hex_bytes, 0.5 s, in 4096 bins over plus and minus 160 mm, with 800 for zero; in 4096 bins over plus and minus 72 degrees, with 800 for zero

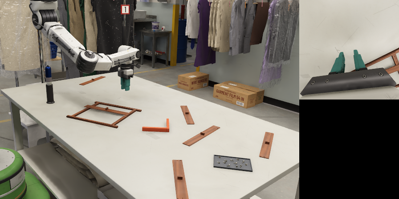R -136 564 1906, -1 100 0, 65 1 -76, 30. Base. Camera 644, 1 32 95, 100 -3 0

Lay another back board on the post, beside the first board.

BC73CF7B78007FD991AEC800800800
